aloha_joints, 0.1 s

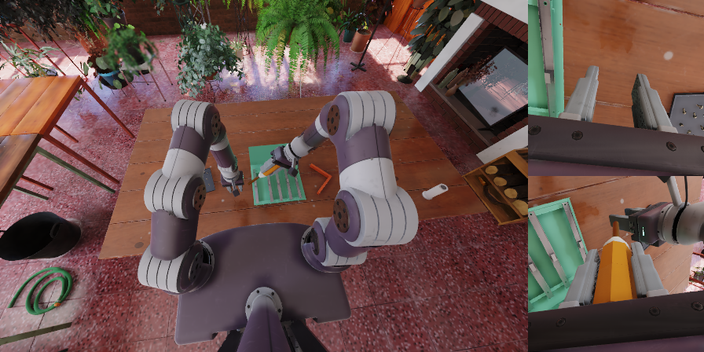R joints 4 4 52 96 58 49 -52, 382 -66 1003, 0 64 -77, 0 77 64, 35. L joints -17 51 9 112 1 8 17, 394 86 843, 0 0 -100, -1 100 0, 41. Torso joints 758. Base. Camera 9 -5 1616, 49 -6 -87, -12 -99 0
[-0.302, 0.885, 0.163, 1.956, 0.014, 0.140, 0.295, 0.43, 0.072, 0.079, 0.907, 1.669, 1.018, 0.857, -0.906, 0.37, 0.758, 0.000, 0.000, 0.000]

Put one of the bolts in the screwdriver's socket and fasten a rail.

[-0.305, 0.885, 0.162, 1.956, 0.006, 0.141, 0.306, 0.43, 0.076, 0.078, 0.907, 1.670, 1.016, 0.861, -0.908, 0.27, 0.758, -0.011, 0.041, 0.000]
